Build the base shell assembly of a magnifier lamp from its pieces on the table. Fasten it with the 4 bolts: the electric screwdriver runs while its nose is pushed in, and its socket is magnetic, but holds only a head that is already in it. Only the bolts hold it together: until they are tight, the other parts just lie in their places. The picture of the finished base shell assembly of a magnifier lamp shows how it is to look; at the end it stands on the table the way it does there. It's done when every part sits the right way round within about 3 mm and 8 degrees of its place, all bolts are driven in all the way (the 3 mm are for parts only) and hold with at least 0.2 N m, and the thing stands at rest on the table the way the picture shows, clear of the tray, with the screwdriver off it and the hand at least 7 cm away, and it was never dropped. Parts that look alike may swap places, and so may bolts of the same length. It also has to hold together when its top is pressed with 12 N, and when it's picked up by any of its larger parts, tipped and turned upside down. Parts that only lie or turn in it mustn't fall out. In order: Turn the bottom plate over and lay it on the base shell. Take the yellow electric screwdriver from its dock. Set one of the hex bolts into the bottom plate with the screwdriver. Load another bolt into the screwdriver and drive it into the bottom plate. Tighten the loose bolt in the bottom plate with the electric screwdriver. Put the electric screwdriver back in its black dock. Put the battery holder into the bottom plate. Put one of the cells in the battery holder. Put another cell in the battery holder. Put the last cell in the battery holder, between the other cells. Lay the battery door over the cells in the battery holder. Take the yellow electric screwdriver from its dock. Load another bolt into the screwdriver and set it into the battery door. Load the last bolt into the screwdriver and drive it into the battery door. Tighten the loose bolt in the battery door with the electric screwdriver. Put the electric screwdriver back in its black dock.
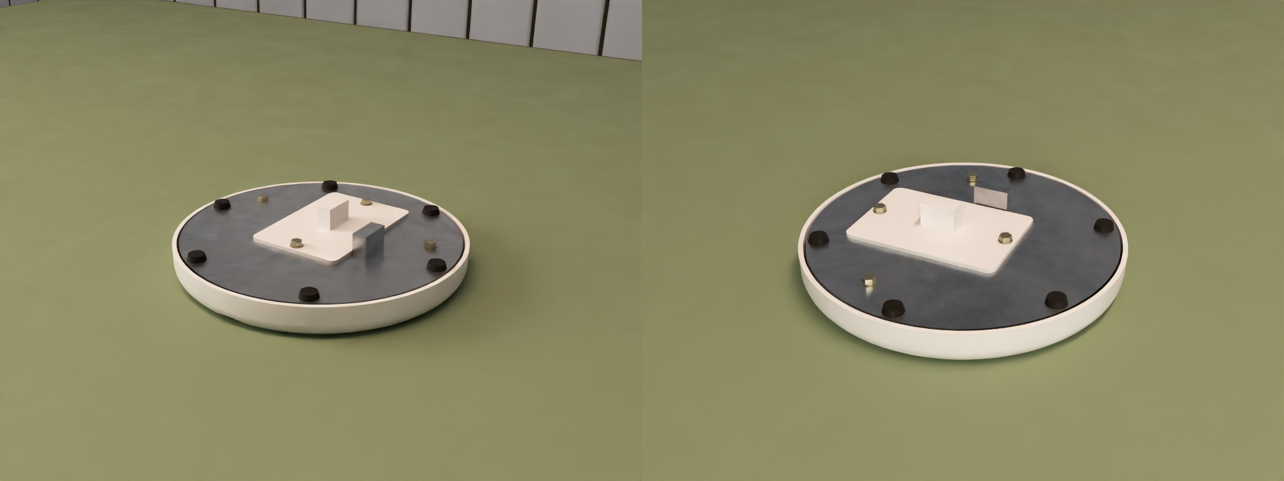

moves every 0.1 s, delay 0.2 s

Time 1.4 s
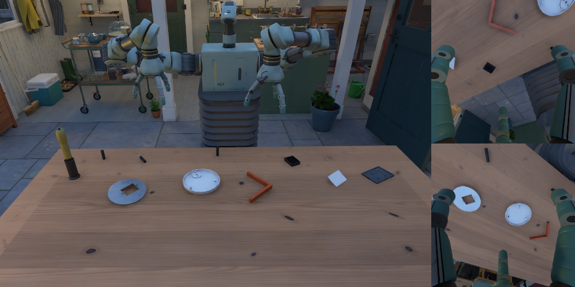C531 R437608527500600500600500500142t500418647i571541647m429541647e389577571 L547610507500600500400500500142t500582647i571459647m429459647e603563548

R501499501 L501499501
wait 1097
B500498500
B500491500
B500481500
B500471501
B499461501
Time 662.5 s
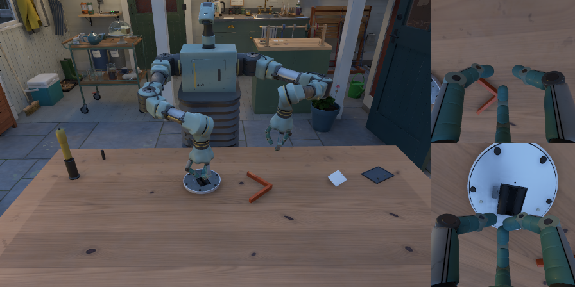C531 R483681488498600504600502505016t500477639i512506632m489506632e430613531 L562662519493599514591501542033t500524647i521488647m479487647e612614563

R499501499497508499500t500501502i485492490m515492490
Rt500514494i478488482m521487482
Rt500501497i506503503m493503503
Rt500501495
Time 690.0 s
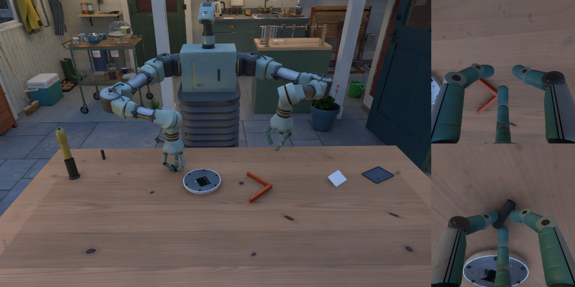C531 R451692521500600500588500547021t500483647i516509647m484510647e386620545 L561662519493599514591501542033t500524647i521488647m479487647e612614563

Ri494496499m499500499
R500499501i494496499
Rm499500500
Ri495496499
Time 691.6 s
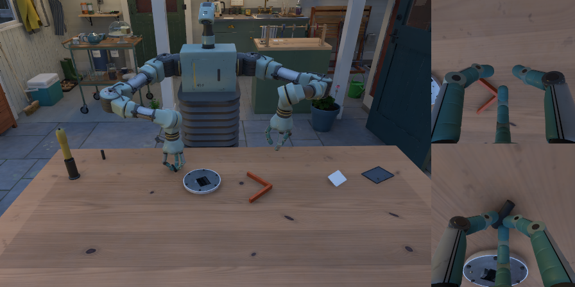C531 R451692521500600500588500547008t500483646i503506645m490507644e386619545 L561662519493599514591501542033t500524647i521488647m479487647e612614563

R500482501i496493496
R500488502
R499493501
hold
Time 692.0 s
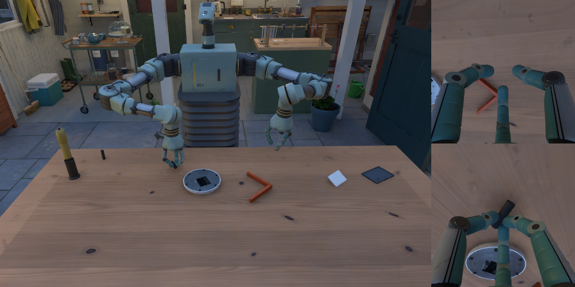C531 R451687521500600500588500547008t500483647i503506645m490507644e385617545 L561662519493599514591501542033t500524647i521488647m479487647e612614563

hold
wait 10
Rm503498499
hold
hold
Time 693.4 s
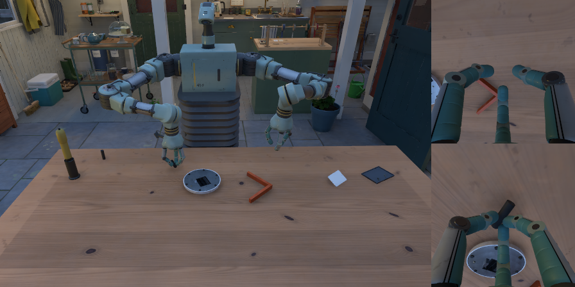C531 R451686521500600500588500547008t500483647i503506645m490507644e385616545 L561662519493599514591501542033t500524647i521488647m479487647e612614563

hold
hold
hold
hold
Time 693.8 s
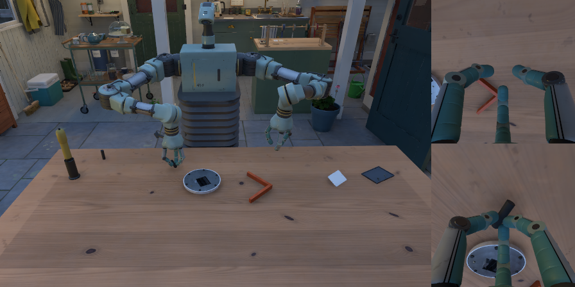C531 R451686521500600500588500547008t500483646i504506645m490507644e385616545 L561662519493599514591501542033t500524647i521488647m479487647e612614563

R500497501
R500494502
R502490500
R506487496
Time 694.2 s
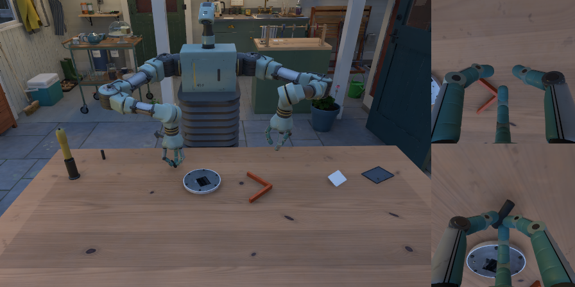C531 R451686521500600500588500547007t500484646i503506645m490507644e385616545 L561662519493599514591501542033t500524647i521488647m479487647e612614563

R513484489
R521483481502500501500
R530484472503500502500
R539488463505500504500
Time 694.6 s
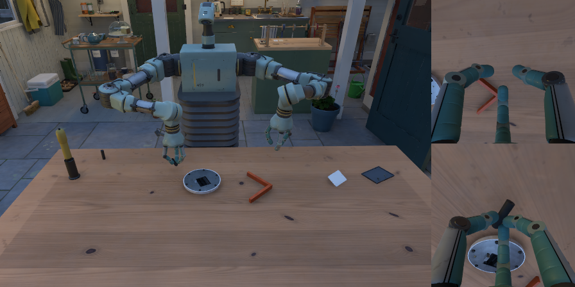C531 R453682520500600500588500547007t500484646i503506645m490507644e387614544 L561662519493599513591501542033t500524647i521488647m479487647e612614563

R544493458507500506500
R547496456509500508500
R544501459509500508500
R539506463507500507500t500505498i497494497m501498499
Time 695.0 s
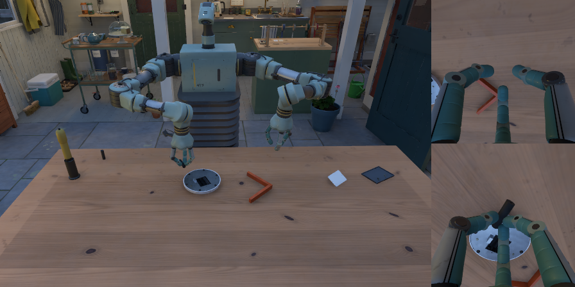C531 R464678509497600505588501547007t500484646i503506645m490507644e403610536 L561662519493599514591501542033t500524647i521488647m479487647e612614563

R530512471505500505500
R521516479503500503500
R513515488
R507512493
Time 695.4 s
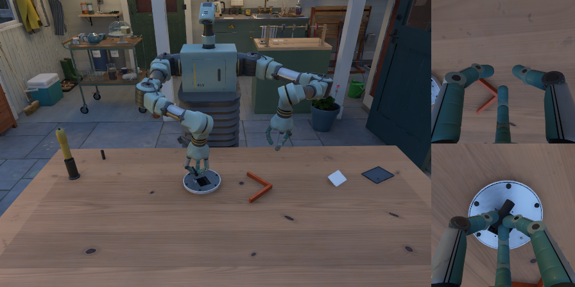C531 R478680496488598515588503548007t500484646i504506645m490506644e430609530 L562662519493599514591501542033t500524647i521488647m479487647e612614563

R503507497
hold
R499501501
hold
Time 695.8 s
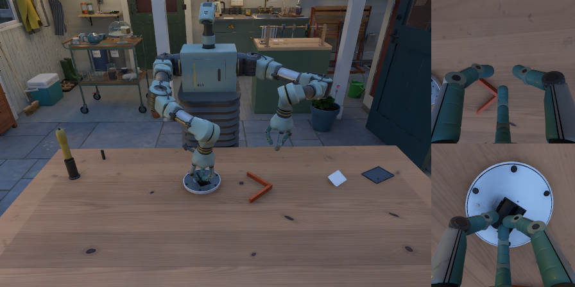C531 R482685492487598517588504548007t500484647i504506645m490506644e440612531 L562662519493599514591501542033t500524647i521488647m479487647e612614563

hold
hold
hold
hold
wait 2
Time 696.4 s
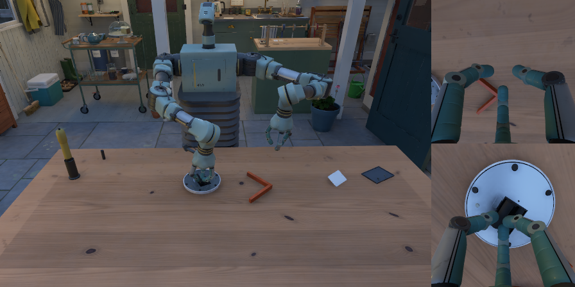C531 R482685492487598517588504548007t500484647i504506645m490506644e440613531 L562662519493599514591501542033t500524647i521488647m479487647e612614563

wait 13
R499499501501500501500
R500502501503501502500
R501505500505503503500
R501508499506503504500
R501506498505503503500
R500504499
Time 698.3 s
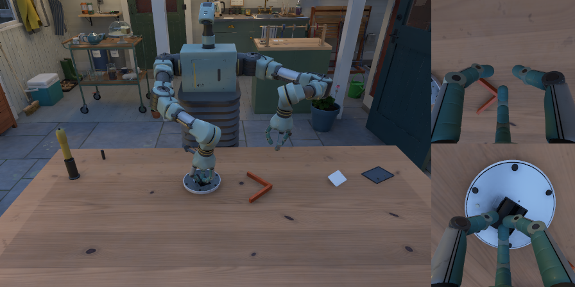C531 R482686492485597520588504547007t500484647i504506645m490506644e443613531 L561662519493599513591501542033t500524647i521488647m479487647e612614563

R500501500500501501500
R499500501497500499500m501499499
R498499501495500498500
R498499502495500497500
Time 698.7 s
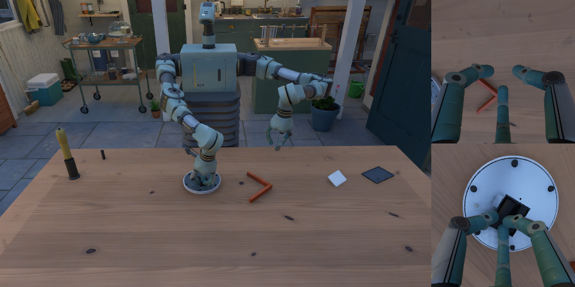C531 R483688491483595524589504544007t500484647i504506645m490506644e452616533 L562662519493599514591501542033t500524647i521488647m479487647e612614563

R499499502495500498500
Rt500506498i495494497m502498499
hold
Rt500506497
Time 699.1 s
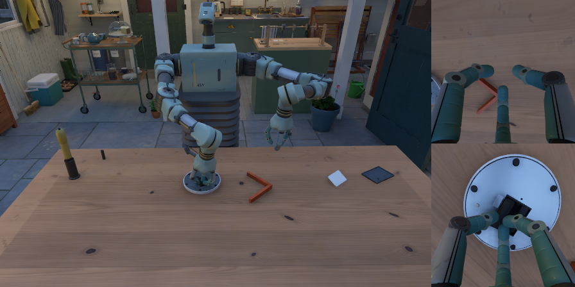C531 R482688491485597519590505544008t500484646i504506645m490507644e446615532 L561662519493599513591501542033t500524647i521488647m479487647e612614563

Ri495494496
hold
hold
hold
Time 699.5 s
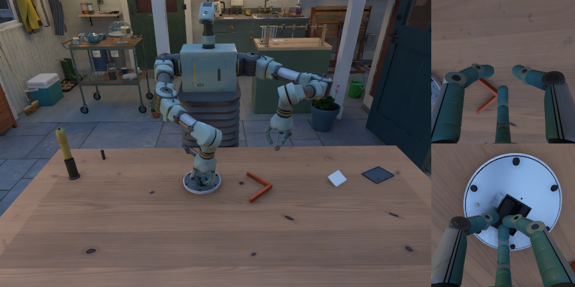C531 R483688491485597518590506544007t500484646i504506646m490507644e445615531 L562662519493599513591501542033t500524647i521488647m479487647e612614563

hold
hold
hold
Rt500505498
hold
hold
hold
hold
hold
Ri494493495
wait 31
Rt500504499
hold
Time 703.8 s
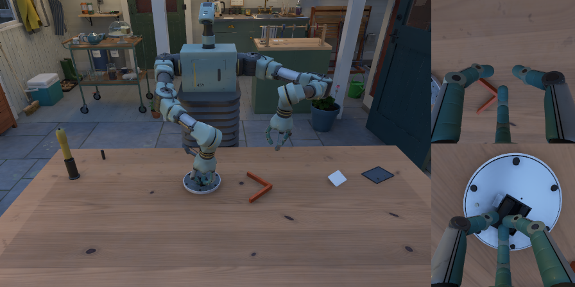C531 R483688491485597518590505544007t500484646i503506646m490507644e445615531 L562662519493599513591501542033t500524647i521488647m479487647e612614563

hold
Rt500504498i496498498m504498498
hold
R498499502500500499500
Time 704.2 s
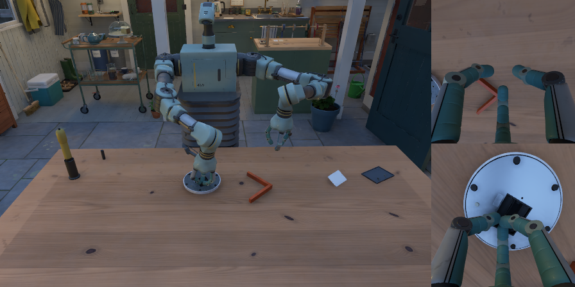C531 R483689490485597518590505544002t500487645i502501643m490505644e445615531 L562662519493599514591501542033t500524647i521488647m479487647e612614563

hold
R499499502500500500500
hold
hold
R499498502m504499499
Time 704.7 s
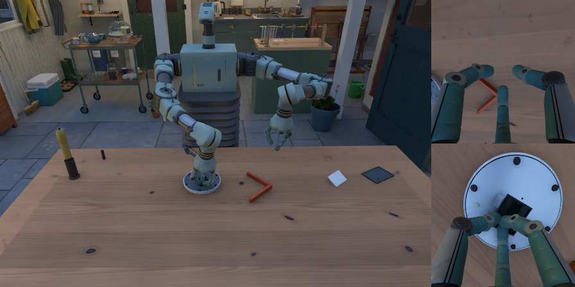C531 R482689490486597518590505544001t500488645i502501644m490505644e444615531 L562662519493599514591501542033t500524647i521488647m479487647e612614563

hold
hold
Rm504498498
Ri496498498
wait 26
Ri497499498m503499498
Rt500498500i504503501m499502500
Rt500491502i514508503m493505502
Rt500488502i518511503m490506503
